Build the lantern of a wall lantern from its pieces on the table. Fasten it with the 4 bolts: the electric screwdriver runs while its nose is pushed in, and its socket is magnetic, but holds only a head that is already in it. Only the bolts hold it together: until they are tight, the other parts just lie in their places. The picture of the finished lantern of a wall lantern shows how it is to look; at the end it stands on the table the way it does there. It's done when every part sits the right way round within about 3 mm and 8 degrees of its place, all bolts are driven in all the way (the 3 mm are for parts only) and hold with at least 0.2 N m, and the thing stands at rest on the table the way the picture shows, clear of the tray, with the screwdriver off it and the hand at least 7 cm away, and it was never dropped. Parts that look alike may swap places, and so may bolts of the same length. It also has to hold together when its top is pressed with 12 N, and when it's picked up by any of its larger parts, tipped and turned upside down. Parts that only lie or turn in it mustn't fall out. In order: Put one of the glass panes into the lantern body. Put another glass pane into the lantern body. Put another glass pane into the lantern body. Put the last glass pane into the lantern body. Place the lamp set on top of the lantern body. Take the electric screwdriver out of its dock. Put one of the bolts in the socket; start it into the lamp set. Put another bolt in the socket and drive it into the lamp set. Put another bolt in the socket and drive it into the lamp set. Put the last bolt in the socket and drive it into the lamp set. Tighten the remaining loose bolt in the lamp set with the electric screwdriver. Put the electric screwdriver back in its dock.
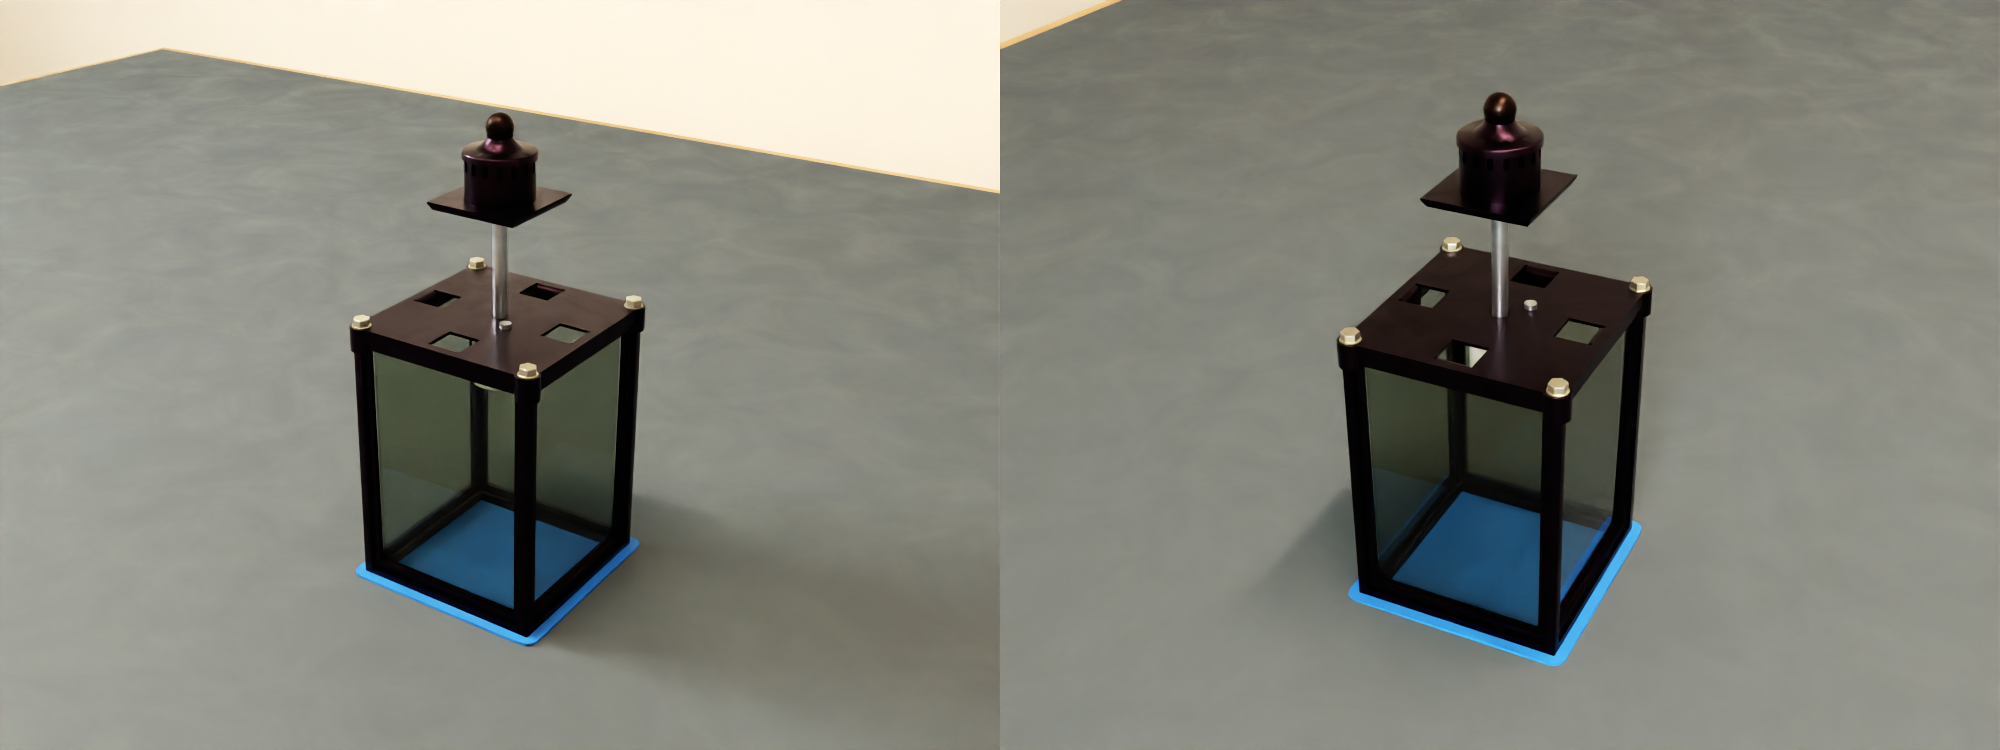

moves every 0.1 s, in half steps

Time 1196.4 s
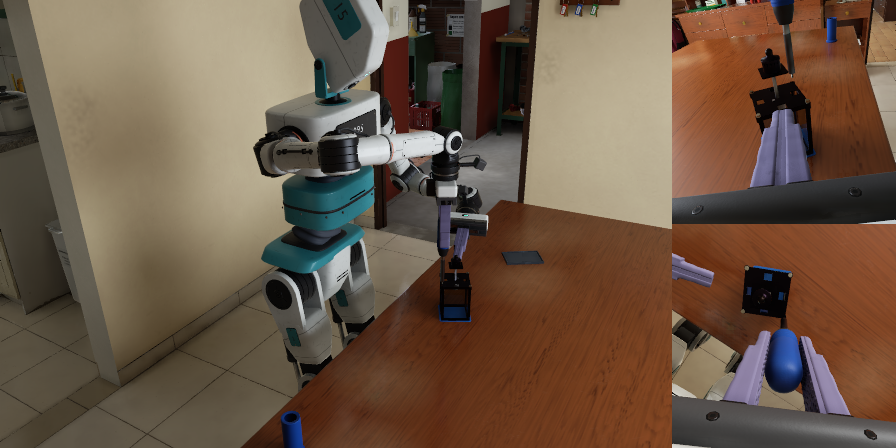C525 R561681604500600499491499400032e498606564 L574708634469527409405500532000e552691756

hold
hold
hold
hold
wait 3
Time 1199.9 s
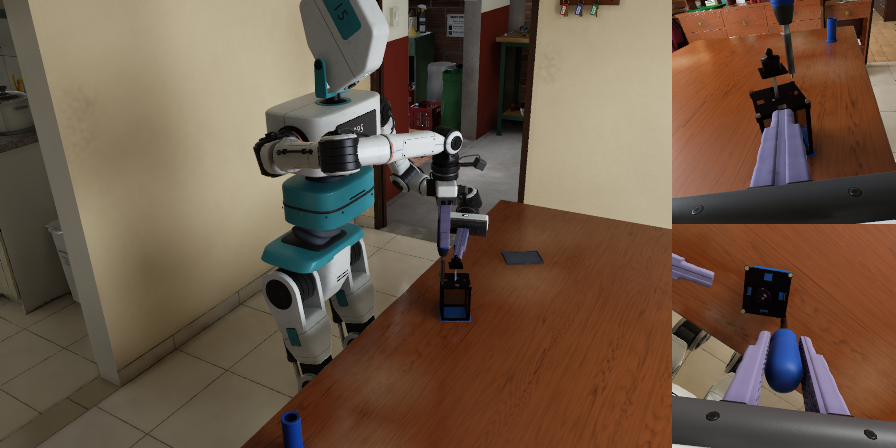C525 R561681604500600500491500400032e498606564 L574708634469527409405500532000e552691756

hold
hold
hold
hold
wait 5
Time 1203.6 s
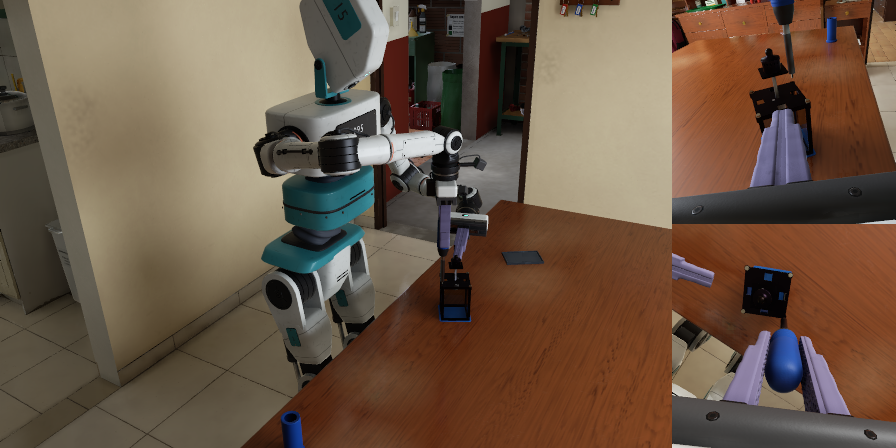C525 R561681604500600500491500400032e498606564 L574708634469527409405500532000e552691756

hold
hold
hold
hold
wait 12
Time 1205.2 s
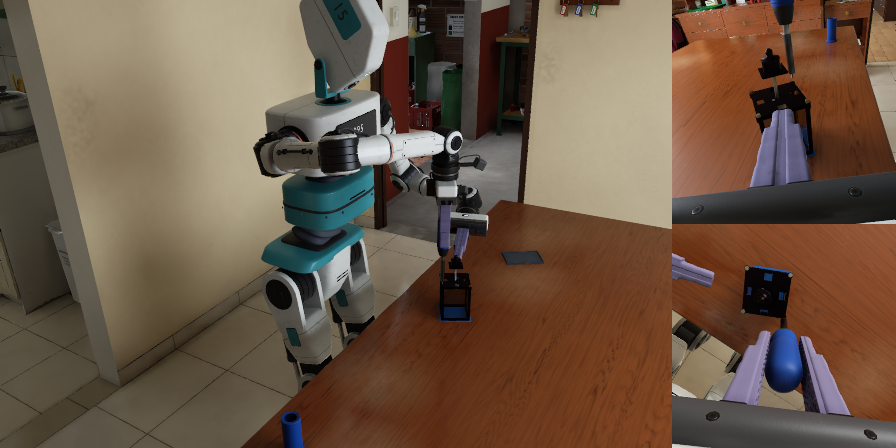C525 R561681604500600500491500400032e498606564 L574708634469527409405500532000e552691756

hold
hold
hold
hold
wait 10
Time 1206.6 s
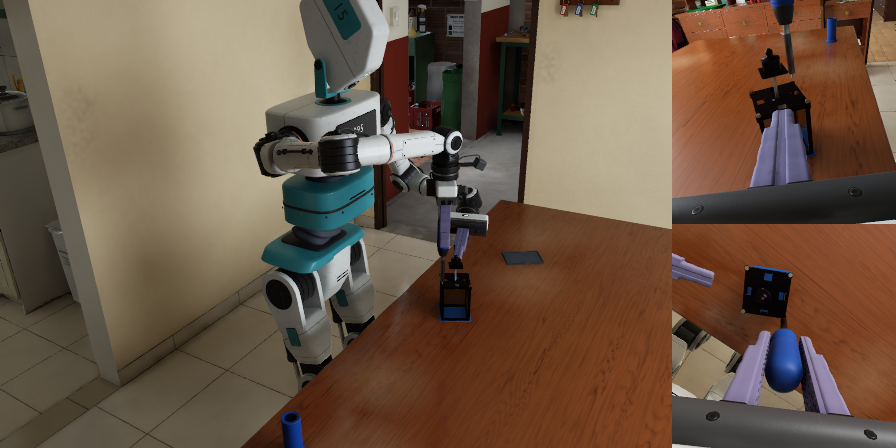C525 R561681604500600500491500400032e498606564 L574708634469527409405500532000e552691756

hold
hold
hold
hold
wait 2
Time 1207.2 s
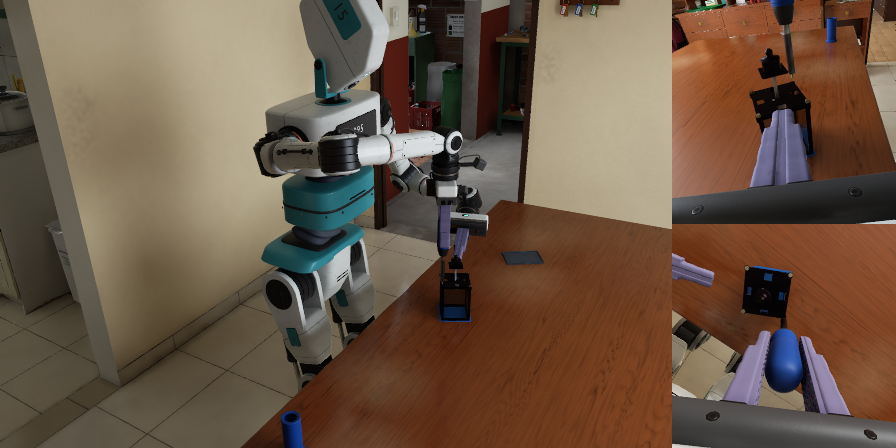C525 R561681604500600500491500400032e498606564 L574708634469527409405500532000e552691756

hold
hold
hold
hold
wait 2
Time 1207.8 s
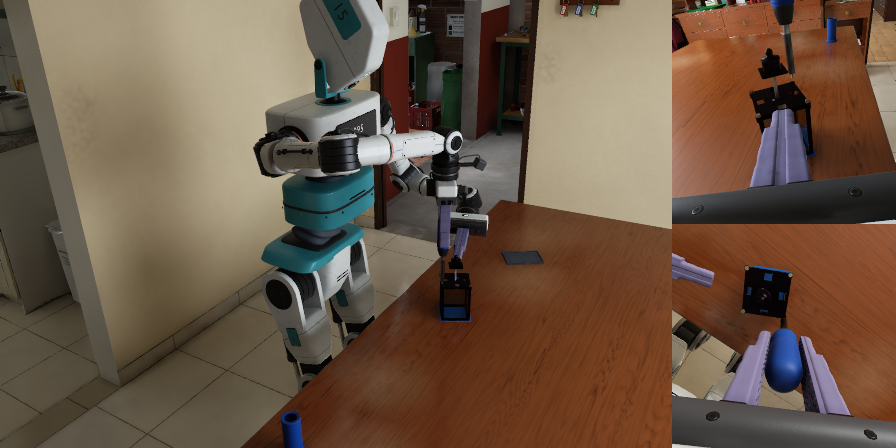C525 R561681604500600500491500400032e498606564 L574708634469527409405500532000e552691756

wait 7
R500500500
R502504499
R503506500
R501506502
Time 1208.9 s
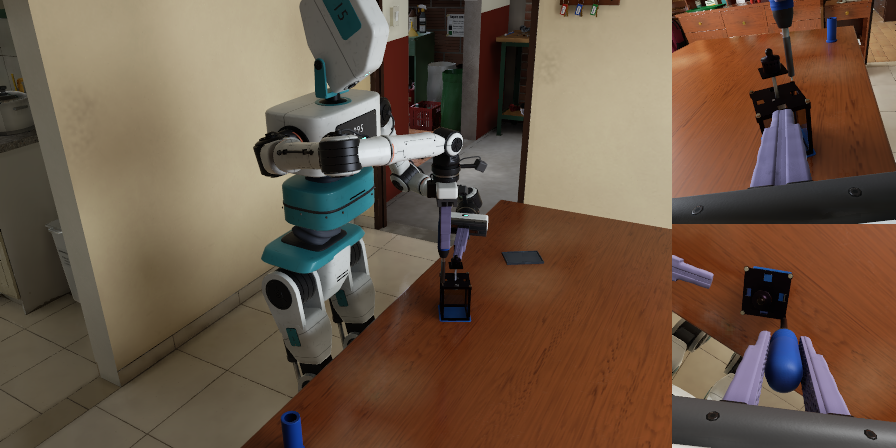C525 R561683604500600500491500400032e498606564 L574708634469527409405500532000e552691756

R500504500
R500504500
R500504500
R500504500
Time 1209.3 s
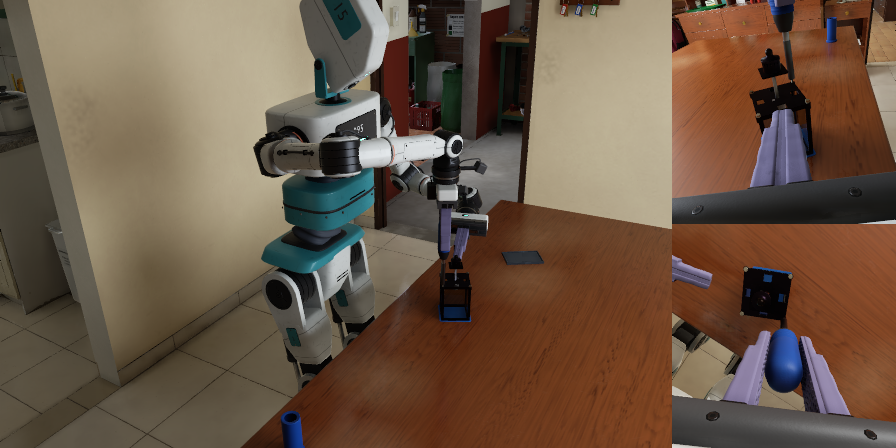C525 R561684604500600500491500400032e498607564 L574708634469527409405500532000e552691756

R500504500
hold
hold
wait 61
R500500500 L497500492
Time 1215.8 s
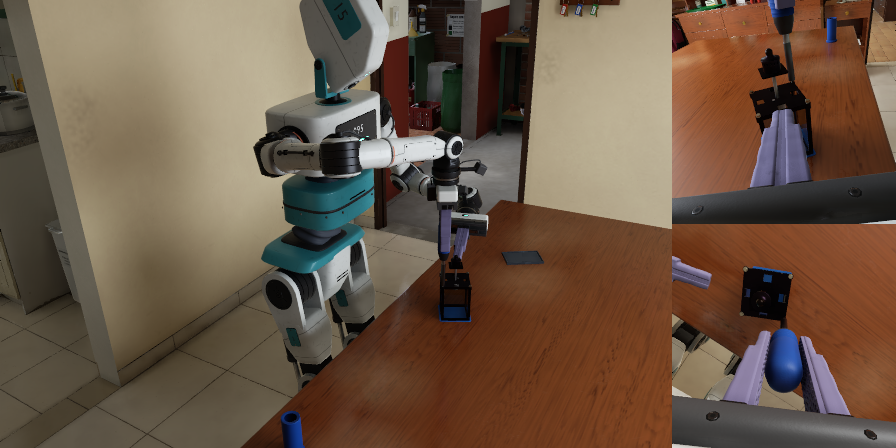C525 R561684604500600500491500400032e499607564 L574708634469527409405500532000e552691756

R500504500 L493500483
R500506500 L491500477
R500510500 L493500476
R500512500 L492500474
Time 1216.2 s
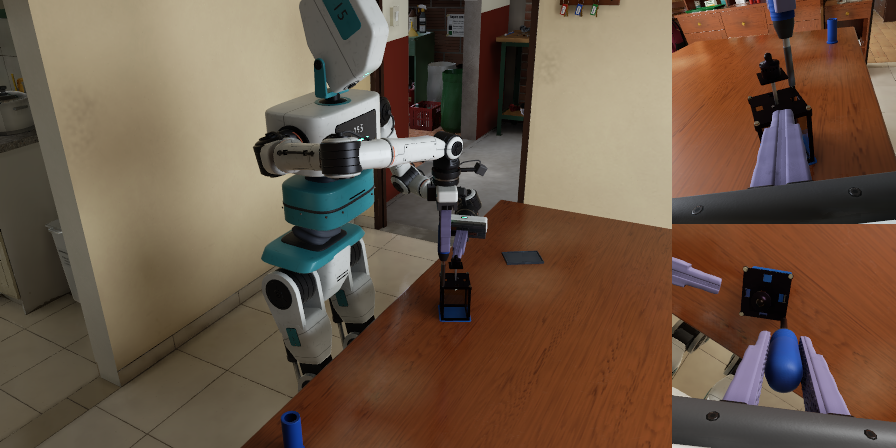C525 R561685604500600499491499400032e499608564 L573708629469527409405500532000e552692753

R500512500 L491500472
R500514500 L492500474
R500516500 L492502474
L492502474
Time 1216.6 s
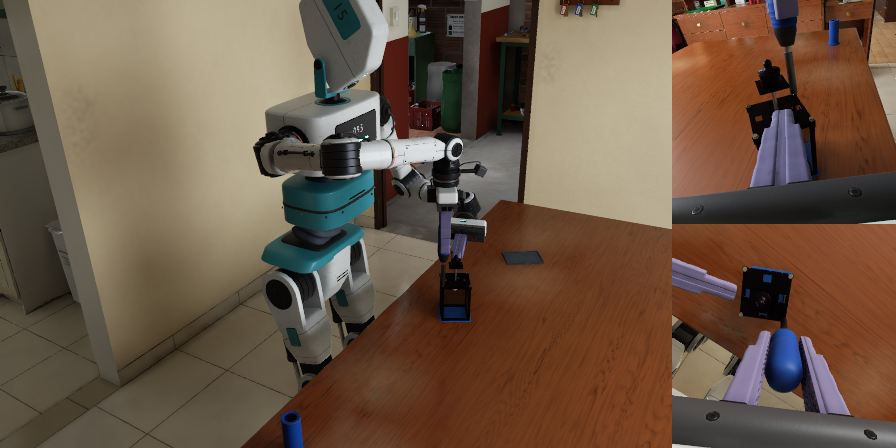C525 R561686604500600499491499400032e499608564 L571708623469527409405500532000e553693748

L494502477
R500514500 L494502485
hold
R500514500 L502500499
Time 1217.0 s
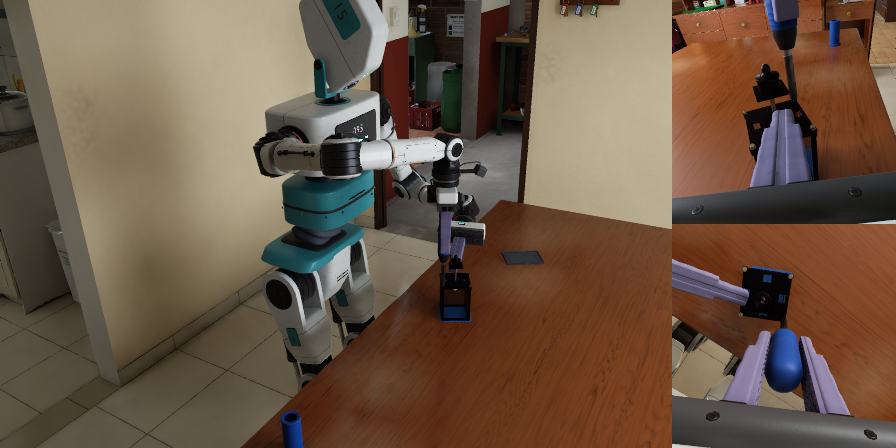C525 R561686604500600499491499400032e499608564 L569708620469527409405500532000e553694746

hold
hold
hold
hold
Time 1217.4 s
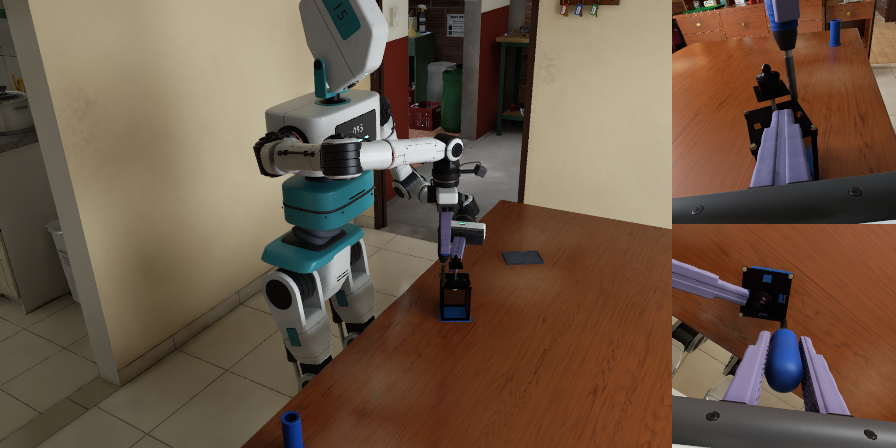C525 R561686604500600499491499400032e499608564 L569708620469527409405500532000e553694746

R499514498
hold
R500514500
hold
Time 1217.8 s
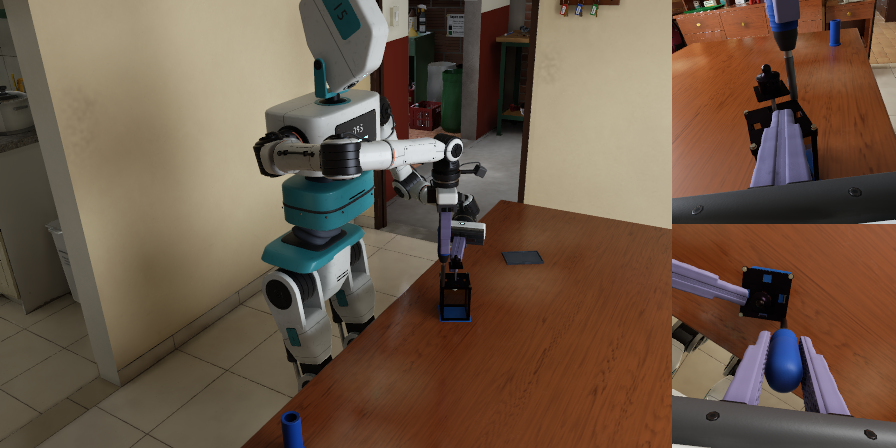C525 R561686604500600499491499400032e499608564 L569708620469527409405500532000e553694746

hold
hold
hold
hold
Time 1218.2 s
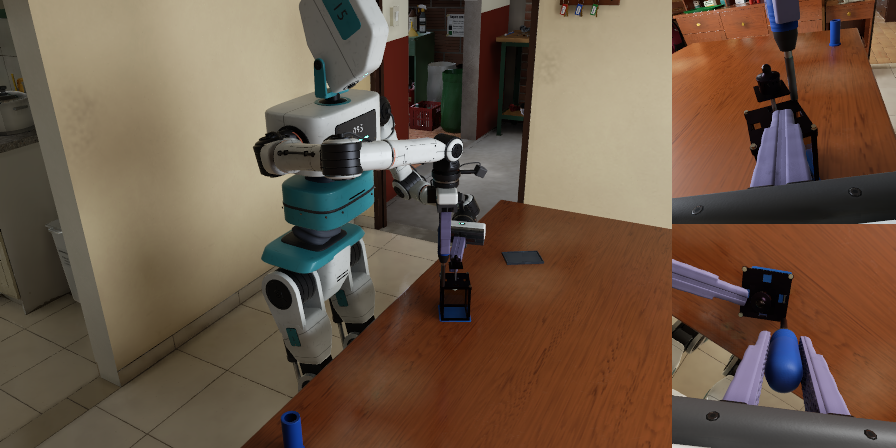C525 R561686604500600499491499400032e499608564 L569708620469527409405500532000e553694746

R500514497
hold
R500514500
hold
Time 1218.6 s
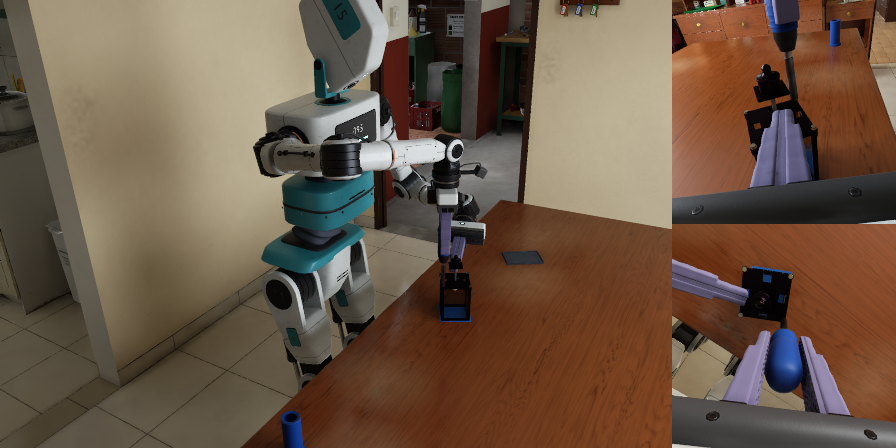C525 R561686604499600499491499400032e499609564 L569708620469527409405500532000e553694746

hold
hold
hold
hold
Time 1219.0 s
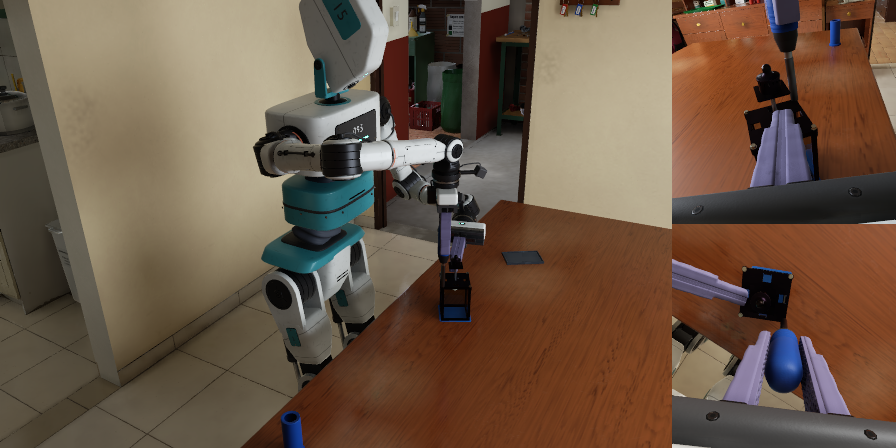C525 R561686604500600499491499400032e499609564 L569708620469527409405500532000e553694746

hold
hold
hold
R500512500502502499500
